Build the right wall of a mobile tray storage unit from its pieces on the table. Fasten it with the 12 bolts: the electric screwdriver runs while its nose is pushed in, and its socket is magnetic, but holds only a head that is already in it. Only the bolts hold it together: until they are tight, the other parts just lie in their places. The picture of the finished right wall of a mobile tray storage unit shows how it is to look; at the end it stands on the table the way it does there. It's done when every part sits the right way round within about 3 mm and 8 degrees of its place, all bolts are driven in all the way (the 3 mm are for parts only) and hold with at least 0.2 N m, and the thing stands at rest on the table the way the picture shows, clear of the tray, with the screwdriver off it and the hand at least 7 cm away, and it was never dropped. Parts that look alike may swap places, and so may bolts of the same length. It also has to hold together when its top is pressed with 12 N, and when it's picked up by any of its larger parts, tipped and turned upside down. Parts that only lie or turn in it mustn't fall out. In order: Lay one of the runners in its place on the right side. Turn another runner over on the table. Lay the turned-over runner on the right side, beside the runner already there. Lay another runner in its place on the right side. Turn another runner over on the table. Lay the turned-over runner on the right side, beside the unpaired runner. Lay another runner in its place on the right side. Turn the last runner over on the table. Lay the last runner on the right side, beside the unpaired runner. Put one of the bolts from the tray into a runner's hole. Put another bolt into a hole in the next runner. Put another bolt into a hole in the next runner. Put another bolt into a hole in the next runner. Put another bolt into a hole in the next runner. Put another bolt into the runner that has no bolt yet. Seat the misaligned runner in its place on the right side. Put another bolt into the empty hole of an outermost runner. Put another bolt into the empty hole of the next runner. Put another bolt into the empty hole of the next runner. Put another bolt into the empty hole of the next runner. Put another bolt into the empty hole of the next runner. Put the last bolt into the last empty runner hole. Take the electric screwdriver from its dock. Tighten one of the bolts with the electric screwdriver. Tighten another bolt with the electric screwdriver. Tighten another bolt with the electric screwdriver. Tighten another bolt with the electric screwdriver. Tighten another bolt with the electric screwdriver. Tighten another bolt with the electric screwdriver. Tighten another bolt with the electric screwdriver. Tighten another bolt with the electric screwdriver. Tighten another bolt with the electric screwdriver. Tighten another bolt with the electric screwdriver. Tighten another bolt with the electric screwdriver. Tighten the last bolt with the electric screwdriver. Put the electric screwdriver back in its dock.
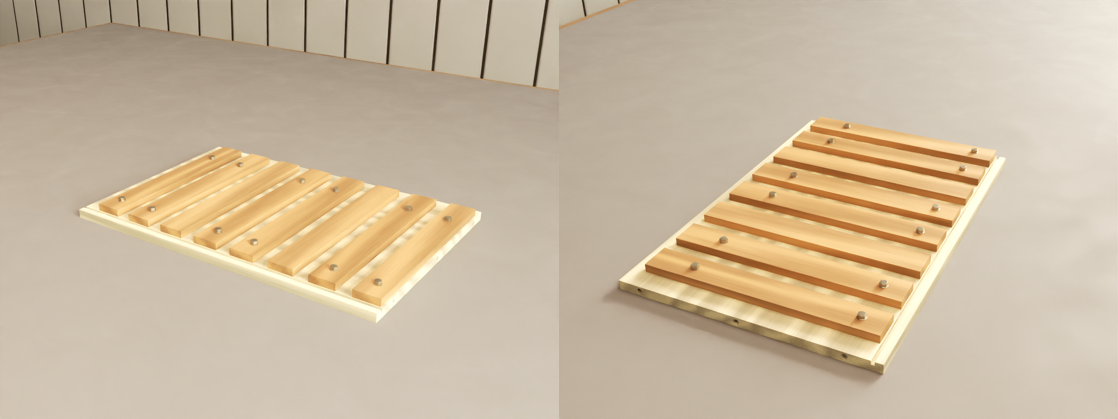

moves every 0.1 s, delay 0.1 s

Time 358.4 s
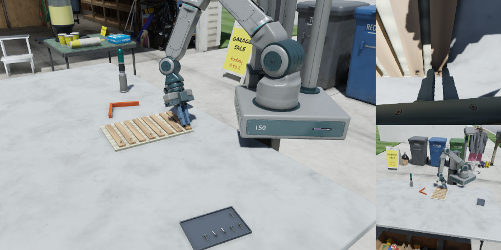C527 R498636519527587459582502558011e523507554

hold
hold
hold
hold
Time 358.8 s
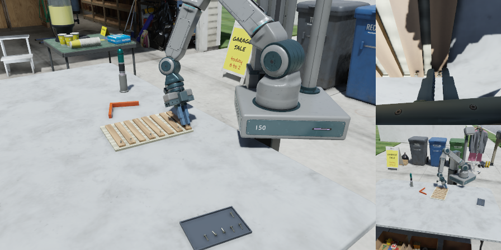C527 R498636519527587459582502558011e523507554

hold
R500500500500500500505
R499496500501501501500
R497489501504502503508
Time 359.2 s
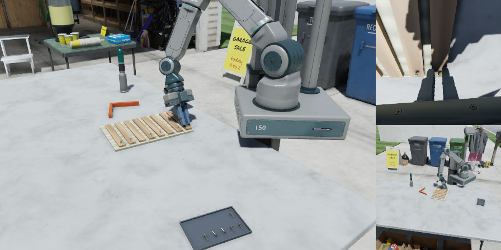C527 R498635519527588460582502557011e524506554

R492489501510503506500
R487495500517505510513
R482501500522507512500
R481502500523508512503
